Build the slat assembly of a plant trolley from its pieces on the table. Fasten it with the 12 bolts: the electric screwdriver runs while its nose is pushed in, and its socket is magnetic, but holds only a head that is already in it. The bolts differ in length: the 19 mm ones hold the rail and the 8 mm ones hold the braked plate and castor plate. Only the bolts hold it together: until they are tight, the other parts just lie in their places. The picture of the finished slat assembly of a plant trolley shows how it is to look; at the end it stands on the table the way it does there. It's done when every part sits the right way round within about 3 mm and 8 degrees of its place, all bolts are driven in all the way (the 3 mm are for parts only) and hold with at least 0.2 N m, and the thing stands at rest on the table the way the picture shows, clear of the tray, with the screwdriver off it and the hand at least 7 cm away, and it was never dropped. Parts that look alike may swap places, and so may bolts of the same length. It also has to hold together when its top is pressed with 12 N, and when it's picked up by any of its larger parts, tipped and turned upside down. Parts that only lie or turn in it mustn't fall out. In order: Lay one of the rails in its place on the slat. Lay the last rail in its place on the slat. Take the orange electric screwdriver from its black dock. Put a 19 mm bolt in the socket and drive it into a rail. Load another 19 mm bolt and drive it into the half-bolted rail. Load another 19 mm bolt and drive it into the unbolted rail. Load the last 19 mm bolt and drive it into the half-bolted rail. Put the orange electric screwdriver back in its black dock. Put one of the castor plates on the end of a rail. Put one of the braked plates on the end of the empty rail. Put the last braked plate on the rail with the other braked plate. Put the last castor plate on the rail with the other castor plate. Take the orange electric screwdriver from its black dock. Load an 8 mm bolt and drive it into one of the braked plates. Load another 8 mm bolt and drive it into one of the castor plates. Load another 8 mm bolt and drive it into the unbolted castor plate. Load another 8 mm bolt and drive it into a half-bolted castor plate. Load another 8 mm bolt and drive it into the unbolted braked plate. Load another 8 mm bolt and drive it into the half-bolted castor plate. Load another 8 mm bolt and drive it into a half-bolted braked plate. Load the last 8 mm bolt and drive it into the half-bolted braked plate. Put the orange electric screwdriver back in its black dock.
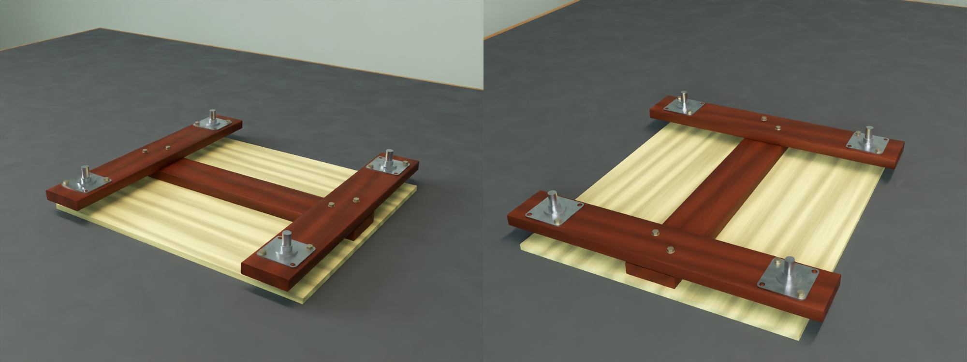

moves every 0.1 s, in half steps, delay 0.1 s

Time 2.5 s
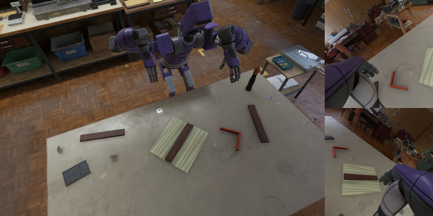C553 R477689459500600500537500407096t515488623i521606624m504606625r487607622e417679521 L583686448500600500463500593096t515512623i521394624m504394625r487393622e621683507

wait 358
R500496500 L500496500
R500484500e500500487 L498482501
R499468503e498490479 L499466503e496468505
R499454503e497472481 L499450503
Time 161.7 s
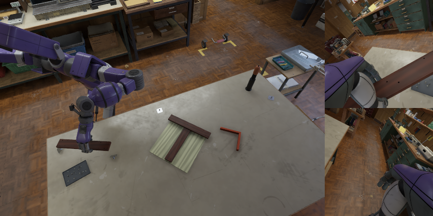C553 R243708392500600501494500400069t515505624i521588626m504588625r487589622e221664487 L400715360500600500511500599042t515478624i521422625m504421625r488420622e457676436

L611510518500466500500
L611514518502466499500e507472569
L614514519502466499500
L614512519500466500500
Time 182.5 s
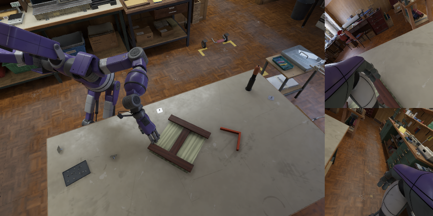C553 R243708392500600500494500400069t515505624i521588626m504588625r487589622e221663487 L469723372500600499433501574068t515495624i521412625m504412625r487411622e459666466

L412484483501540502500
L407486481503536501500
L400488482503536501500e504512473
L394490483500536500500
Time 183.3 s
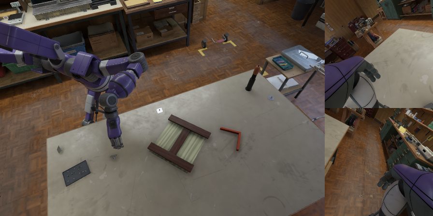C553 R243708392500600501494500400069t515505624i521588626m504588625r487589622e221663487 L428717365500600500482500598068t515495624i521412625m504412625r487411622e460669456

L390490481500534500500
L391490483501534502500
L390488481501534502500
L390488481500532500500
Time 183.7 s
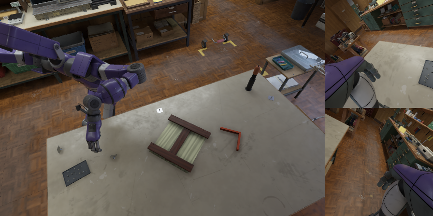C553 R243708392500600501494501400069t515505624i521588626m504588625r487589622e221663487 L404715361500600500507500600068t515495624i521412625m504412625r487411622e458675440

L390488481498532501500
L386486481498534501500e446550402
L385484479500534500500
L388482480500534500500
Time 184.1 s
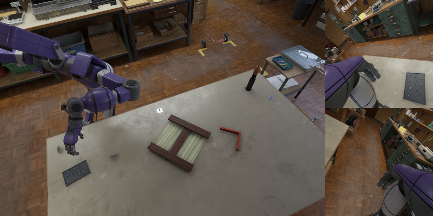C553 R243708392500600501494500400069t515505624i521588626m504588625r487589622e221663487 L380712357500600500531500595068t515495624i521412625m504412625r487411622e449686419

L392486480500534500500
L395486481500532500500e423516430
L406488484500528500500
L415490488499526503500
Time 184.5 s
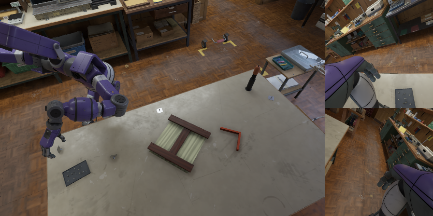C553 R243708392500600501494501400069t515505624i521588626m504588625r487589622e221663487 L357709353500600501554499584068t515495624i521412625m504412625r487411622e432692401

L433494492499522503500
L449496493498516501500
L468498494498510501500
L478498496500506500500
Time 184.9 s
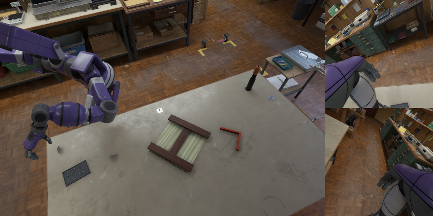C553 R243708392500600501494500400069t515505624i521588626m504588625r487589622e221663487 L342707351500600500567500575068t515495624i521412625m504412625r487411622e420693393

L490498498500504500500
L497500499
hold
hold
